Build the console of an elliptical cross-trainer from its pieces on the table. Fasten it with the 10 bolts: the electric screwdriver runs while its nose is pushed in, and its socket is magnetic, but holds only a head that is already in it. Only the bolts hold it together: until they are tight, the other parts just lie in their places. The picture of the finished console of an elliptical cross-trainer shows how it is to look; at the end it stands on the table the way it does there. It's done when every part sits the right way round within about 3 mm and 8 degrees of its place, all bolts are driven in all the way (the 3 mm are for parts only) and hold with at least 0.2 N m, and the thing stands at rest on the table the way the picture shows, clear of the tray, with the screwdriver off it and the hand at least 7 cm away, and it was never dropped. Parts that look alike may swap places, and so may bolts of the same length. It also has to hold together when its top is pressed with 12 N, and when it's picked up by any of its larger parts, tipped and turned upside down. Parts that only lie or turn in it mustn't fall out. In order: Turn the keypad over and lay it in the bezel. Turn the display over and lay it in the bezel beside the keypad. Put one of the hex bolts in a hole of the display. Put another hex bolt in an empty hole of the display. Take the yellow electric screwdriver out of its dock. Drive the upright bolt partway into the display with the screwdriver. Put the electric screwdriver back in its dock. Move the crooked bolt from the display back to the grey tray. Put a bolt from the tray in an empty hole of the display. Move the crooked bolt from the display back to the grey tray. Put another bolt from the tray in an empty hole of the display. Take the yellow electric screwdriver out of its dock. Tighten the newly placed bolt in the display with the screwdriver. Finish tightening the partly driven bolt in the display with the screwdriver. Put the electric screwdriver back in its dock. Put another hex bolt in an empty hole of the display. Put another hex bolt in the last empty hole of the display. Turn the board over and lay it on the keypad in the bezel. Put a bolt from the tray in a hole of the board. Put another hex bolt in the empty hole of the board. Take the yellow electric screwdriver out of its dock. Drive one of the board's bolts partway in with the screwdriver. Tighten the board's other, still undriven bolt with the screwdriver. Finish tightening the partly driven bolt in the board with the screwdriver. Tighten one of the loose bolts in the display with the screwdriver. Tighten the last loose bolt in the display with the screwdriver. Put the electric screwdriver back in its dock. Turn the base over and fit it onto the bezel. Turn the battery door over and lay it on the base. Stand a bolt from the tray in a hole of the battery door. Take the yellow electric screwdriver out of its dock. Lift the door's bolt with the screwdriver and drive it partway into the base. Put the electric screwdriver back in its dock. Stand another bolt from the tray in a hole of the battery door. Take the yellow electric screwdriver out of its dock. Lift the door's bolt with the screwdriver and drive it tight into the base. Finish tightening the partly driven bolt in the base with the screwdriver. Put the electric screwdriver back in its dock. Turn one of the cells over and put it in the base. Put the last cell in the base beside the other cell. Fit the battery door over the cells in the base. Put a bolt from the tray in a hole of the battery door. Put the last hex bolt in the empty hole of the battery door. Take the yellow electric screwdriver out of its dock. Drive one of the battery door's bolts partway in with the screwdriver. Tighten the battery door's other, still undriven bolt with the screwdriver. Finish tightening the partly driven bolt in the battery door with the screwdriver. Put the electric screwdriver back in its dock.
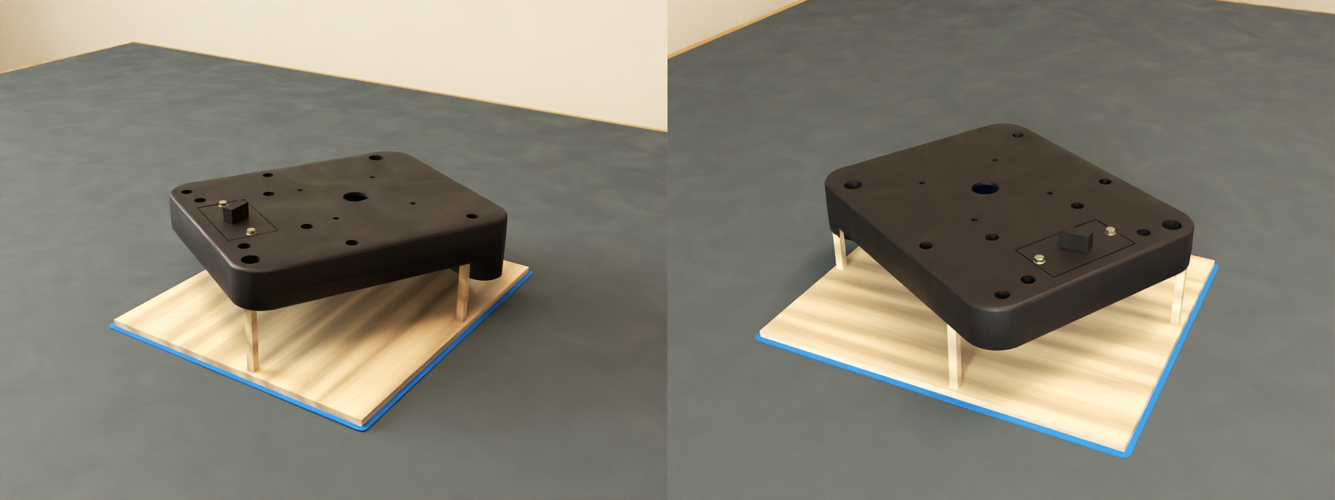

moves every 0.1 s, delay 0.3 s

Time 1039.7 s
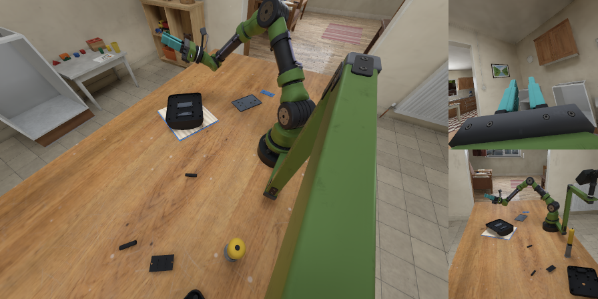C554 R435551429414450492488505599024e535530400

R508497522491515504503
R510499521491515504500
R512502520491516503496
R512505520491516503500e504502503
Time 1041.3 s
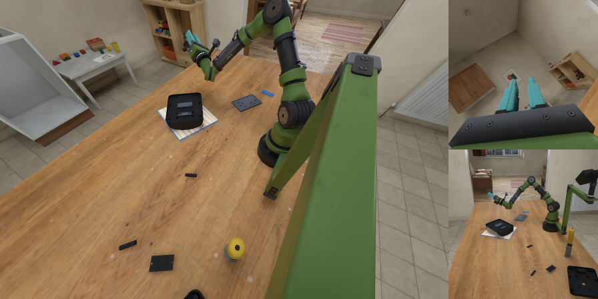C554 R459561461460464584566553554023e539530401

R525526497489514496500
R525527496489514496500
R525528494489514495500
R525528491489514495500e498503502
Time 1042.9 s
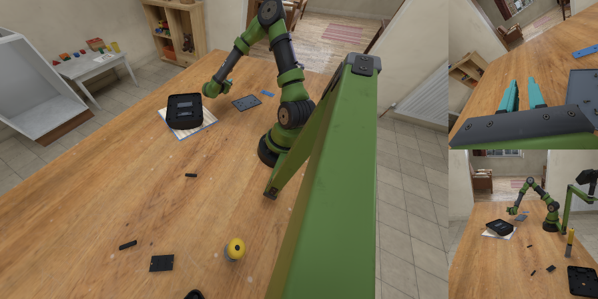C554 R504607442537531588584530454023e534532401

R521518472488510495500
R517516478491508495500
R513513486494505497500
R507510493497503499500
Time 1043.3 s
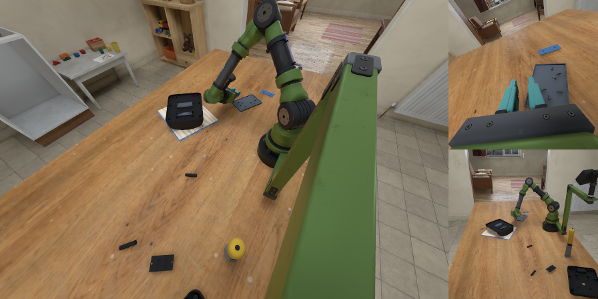C554 R515617429554541573577511437023e531533401

R503507497499502499500
R501505499
R500503499
hold
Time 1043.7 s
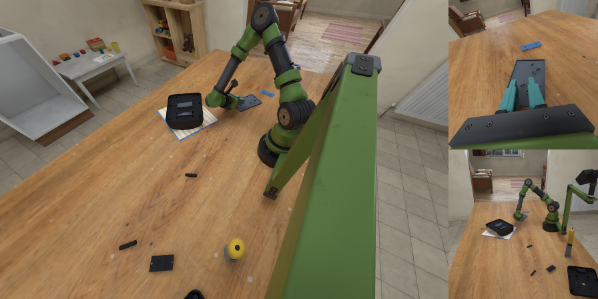C554 R521623422562545564571501430023e530535402

hold
hold
hold
hold
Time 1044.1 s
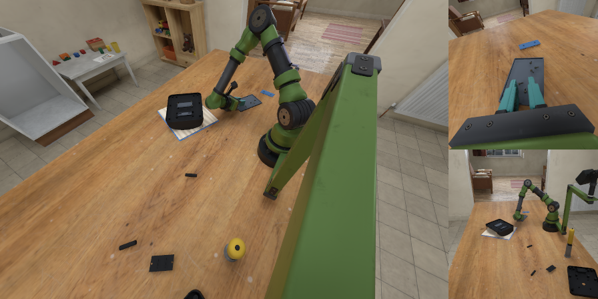C554 R521624421563545563571500429023e528536402

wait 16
R500501501500500500489
R500504501
R501506500499501500488
R501506500e501507505
R501506500500500500500
R500505500
R500504500
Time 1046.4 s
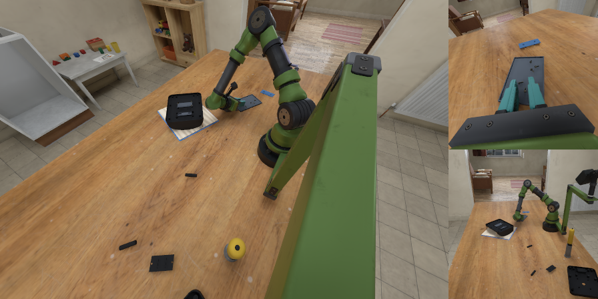C554 R521625422563545563570500429020e528537403

hold
hold
hold
hold
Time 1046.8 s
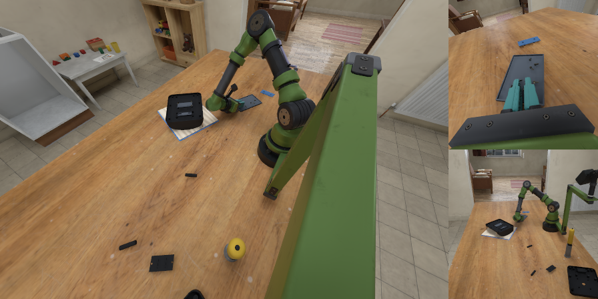C554 R522628422563545563570500429011e528539404

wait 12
R500500500500500500489
hold
hold
hold
hold
hold
hold
hold
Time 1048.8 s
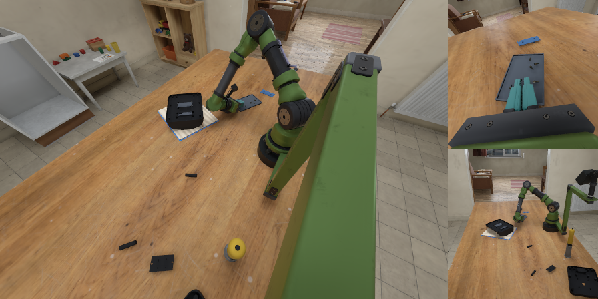C554 R522628422563545563570500429006e528539404

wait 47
R499494500500501501500
R497484499501502502500
R492480498503504506500
R486483495505508510500
R482487494506510512500
R480491493506510513500
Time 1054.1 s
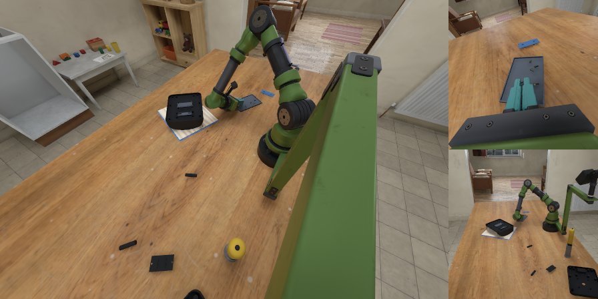C554 R521623421563546562569503427006e529536403

R479492493506510513500e496494493
R478493493506511513500
R479493493506511513500
R480493493505511514500
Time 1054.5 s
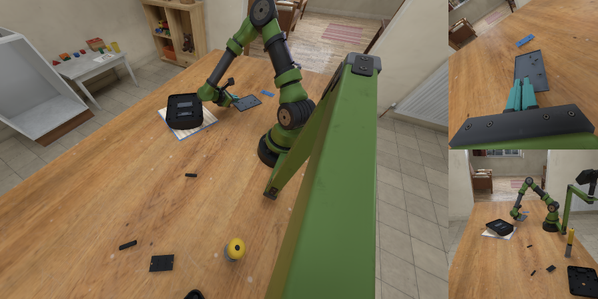C554 R513618418563553557555521419006e528530397

R480494493505511514500
R479494494505510513500
R479495494505511513500
R479495495505511514500
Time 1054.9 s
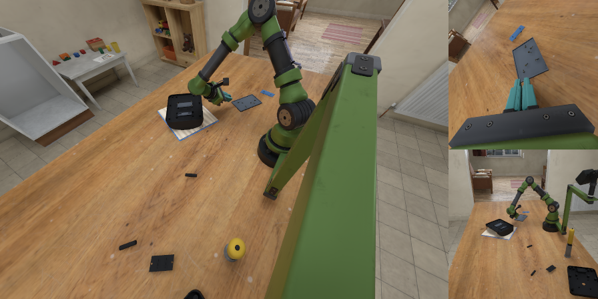C554 R503615415560561551535538414006e526528394

R480495495505511514500
R479495494504511513500
R479495494504511513500
R479496494504512513500
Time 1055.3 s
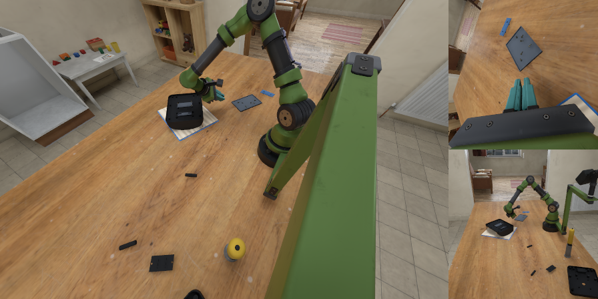C554 R494613413555569547511549414006e524525390

R479496495503512513500e498499498
R479496495503511514500
R479496494503511514500
R478496493503512513500
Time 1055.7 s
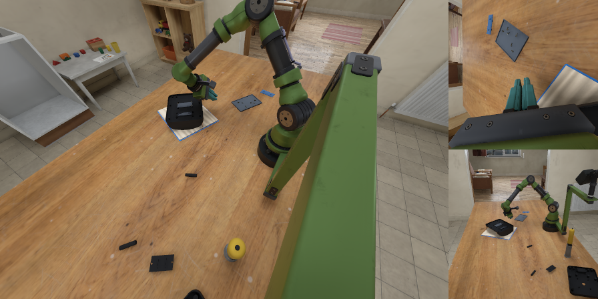C554 R485611410548577542485554417006e522524388

R478497493502512513500
R478499493502512513500
R478499493501512514500
R477499493501512514500
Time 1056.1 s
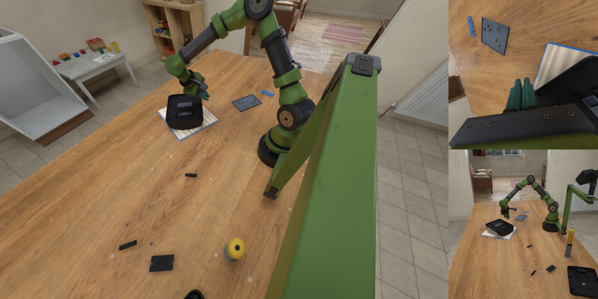C554 R475609407539584537460552425006e521523386

R477499493501512513500
R477500493500512513500
R477500493500512514500
R477500494500512514500
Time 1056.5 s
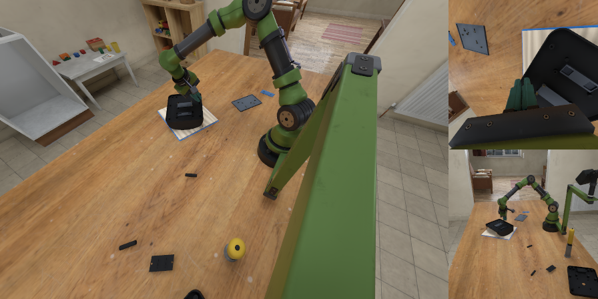C554 R465608404528590533437543435006e520523385

R478500494499512513500
R479500493498512513500
R479501492498512513500
R478502493498512513500
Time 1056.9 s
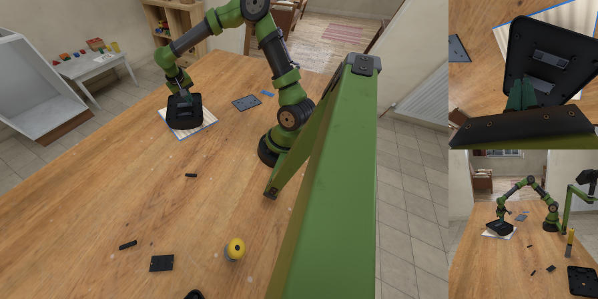C554 R455608401515595529419528449006e518523384

R480505494498511512500
R482508495498509511500
R487510496499506508500
R494510498499503504500
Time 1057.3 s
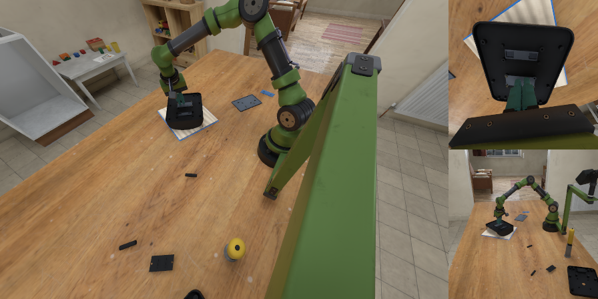C554 R446609398501597524407510465006e517523383

R498508500500501501500
R500505501500501500500
R500503500
R500501500
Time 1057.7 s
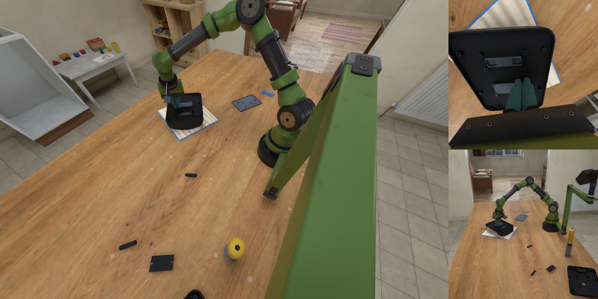C554 R441613397493597523404500473006e515525384

hold
hold
hold
hold
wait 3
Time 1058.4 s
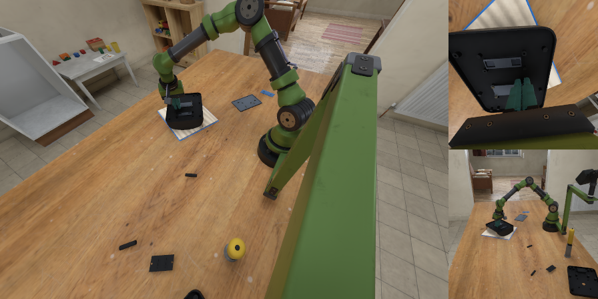C554 R441614397494597523404500473006e515525384

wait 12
R500500499
R501501499
hold
R500502500
R499503500
hold
R499501500
hold
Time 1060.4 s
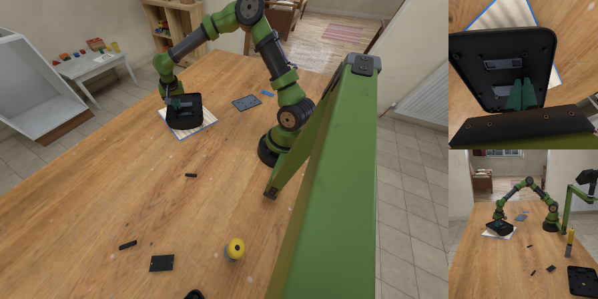C554 R441615397494597523404500473006e515526384

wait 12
R500501500
R499502500
R500502500
R500501500
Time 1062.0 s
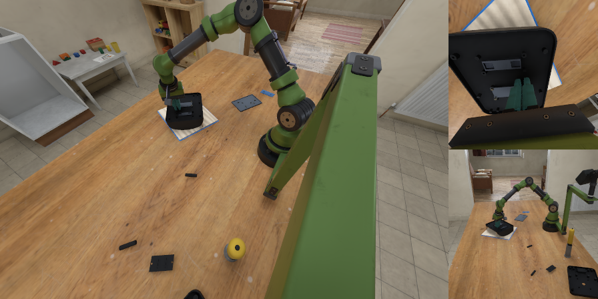C554 R441615397494597523404500473006e515526384

R500501500
hold
hold
hold
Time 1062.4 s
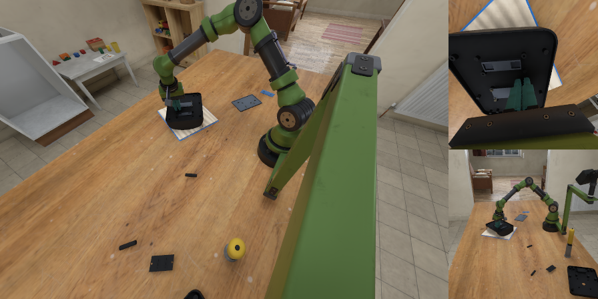C554 R441616397494597523404500473006e514526384

R501501500
R501501501
hold
R500500501
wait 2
R500501501
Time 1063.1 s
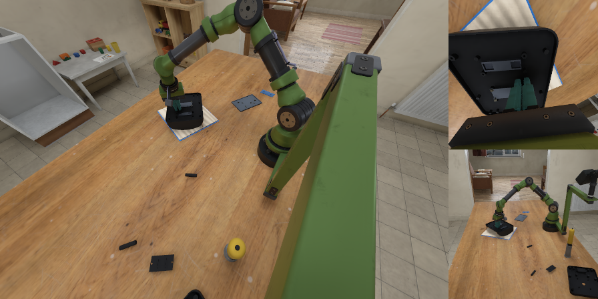C554 R441616397493597523404500473006e515526384

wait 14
R500500500
R499499500
hold
hold
hold
R500501500
hold
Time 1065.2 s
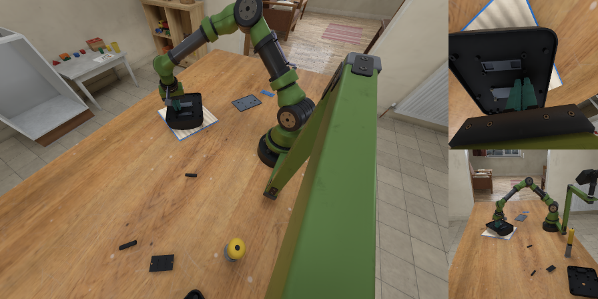C554 R441616397494597523404500473006e514526384

R499501499
R500501499
R501501500
hold
R500501501
R499501501
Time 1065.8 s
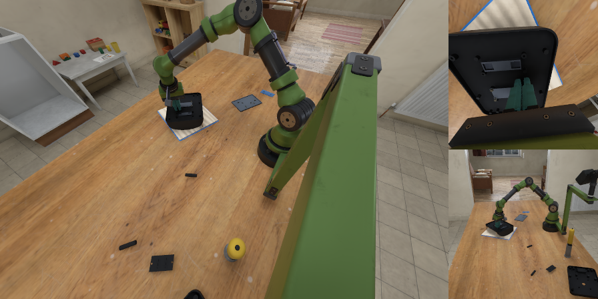C554 R441616397494597523404500473006e514526384

hold
R499501500
R500501500
hold
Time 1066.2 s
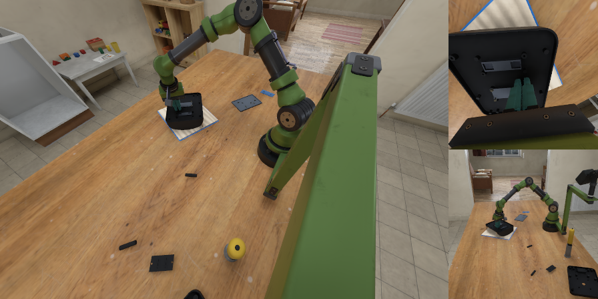C554 R441616397494597523404500473006e514526384

hold
hold
hold
hold
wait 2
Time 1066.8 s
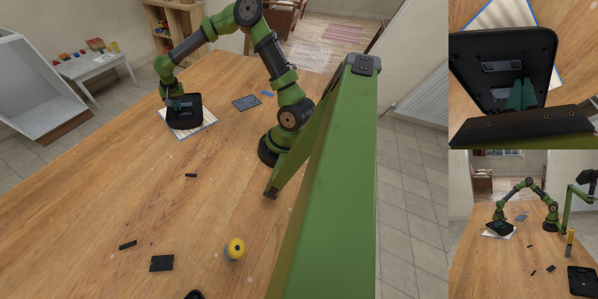C554 R441616397494597523404500473006e514526384

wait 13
R500501500500500500515
R500501500500500500508
hold
hold
hold
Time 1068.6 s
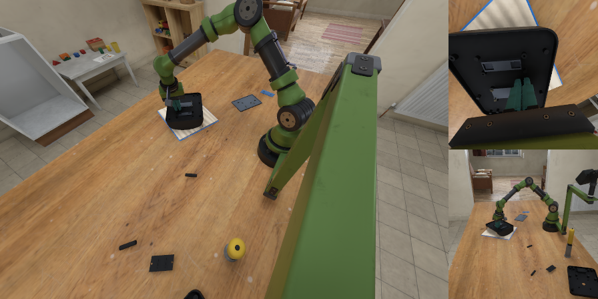C554 R441616397494597523404500473006e514526384

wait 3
R500499500500500500504
R500496500
R501492500500500500509
R501491499
R500493499500500500511
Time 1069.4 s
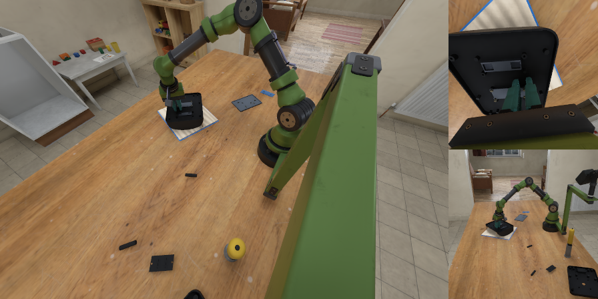C554 R441616397494597523404500473014e514526384

R499495500
R499497500
hold
hold
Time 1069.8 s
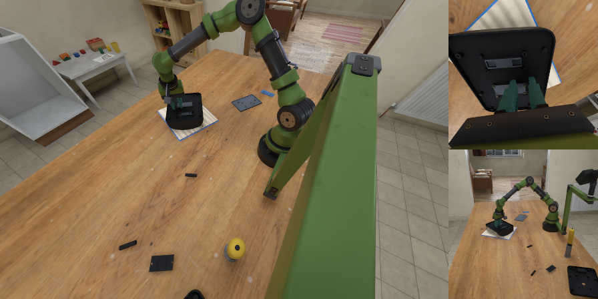C554 R441613396494597523404500473025e515525383

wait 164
R502498501500500500505
R506495503501501500500
R513494506503504500508
R523495511506506499500
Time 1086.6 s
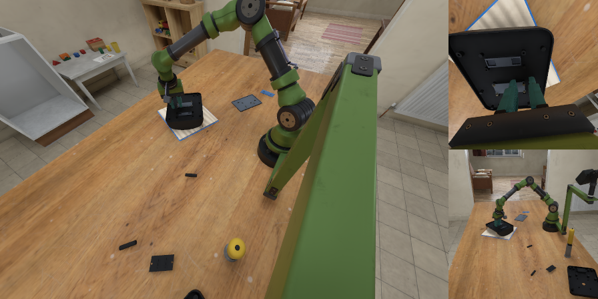C554 R441612396494597523404500473025e515525383

R533495516508509499510
R542495521510511499500
R548496523511512498509
R550496523511512498500
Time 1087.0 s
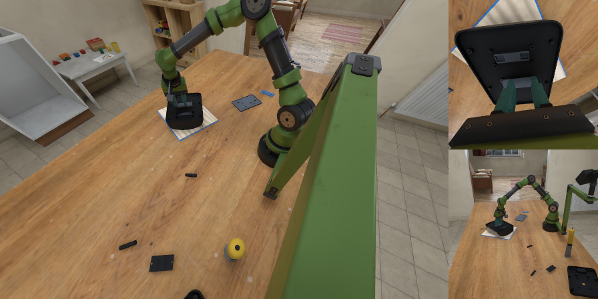C554 R447610399495596528402502478033e519521381

R550496522511512499510
R550498522510512499500
R549500522509511498510
R546502522509510498500
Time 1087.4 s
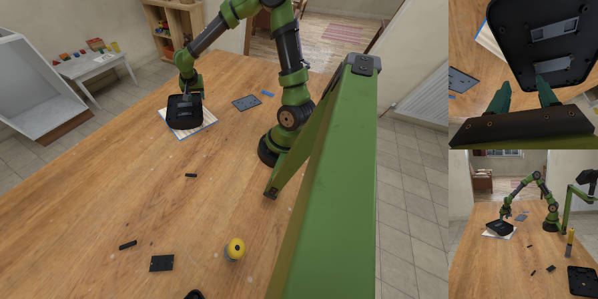C554 R467608409503590543400505496052e528512375

R545503522508510498509
R546503522508510499500e511497499
R548503521507510499509
R549502520506510499500
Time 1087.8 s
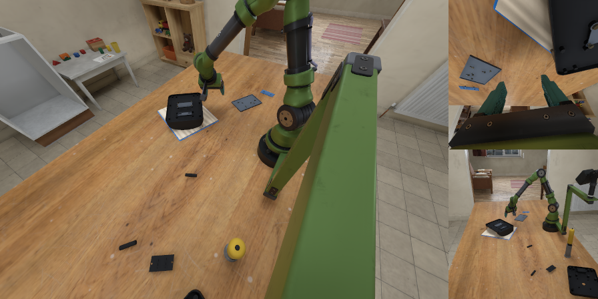C554 R488608419513583555401506514072e535507369

R549503519506509499503
R548506519505509499500
R548507520504509499500
R547508519504509500500
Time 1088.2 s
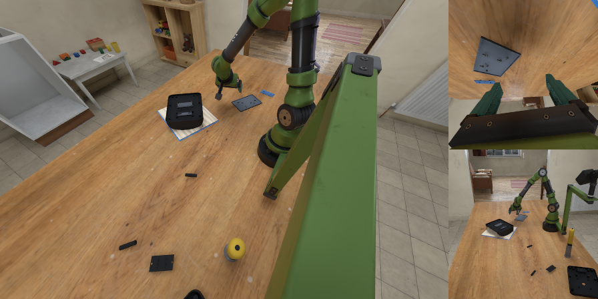C554 R509609428523577560405505529090e540506368

R547508517503509500500
R548508517502509500500
R547509518502509501500
R544509517502508501500
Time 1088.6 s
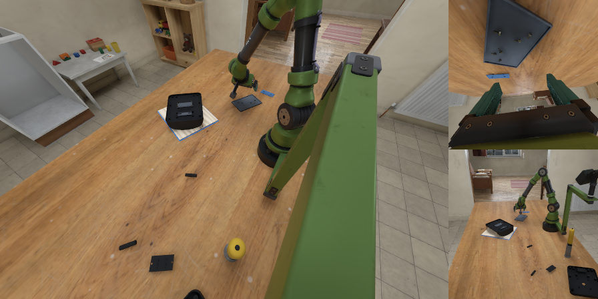C554 R533613438532572562410503544093e544507372

R538508514501507501500
R529507511501506501500
R520506507501504500500
R512504505500502500500
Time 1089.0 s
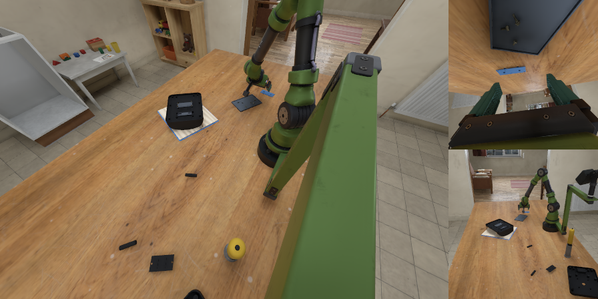C554 R551616445539571559416501554093e547508376

R508503503500502500500
R505502502e496501502
R503501501
hold
